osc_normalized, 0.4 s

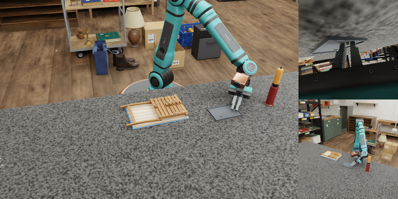R 692 23 19, 41 -68 -61, 85 52 0, 11. Base. Camera 1378 -928 855, -69 43 -58, 53 85 0

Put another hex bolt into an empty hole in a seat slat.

[0.004, 0.005, -0.001, -0.002, -0.003, 0.001, 1.00, 0.000, 0.000, 0.000]
